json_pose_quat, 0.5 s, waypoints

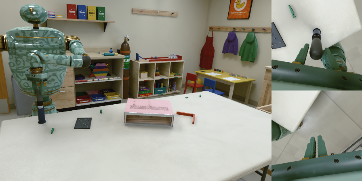R 425 -334 217, 0 0 -100, 79 -61 0, 7. L 391 -26 201, 0 1 -100, -71 -71 0, 43. Base. Camera 1696 -29 600, -85 43 -30, 44 90 4
{"right": {"position": [0.425, -0.334, 0.217], "rotation": [0.001, 0.898, 0.439, 0.002], "gripper": 0.007}, "left": {"position": [0.391, -0.026, 0.201], "rotation": [0.003, -0.923, 0.384, 0.001], "gripper": 0.043}, "base": [0.000, 0.000, 0.000]}

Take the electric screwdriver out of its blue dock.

{"right": {"gripper": 0.009}, "left": {"position": [0.390, -0.025, 0.154], "rotation": [0.002, -0.923, 0.384, -0.002]}}
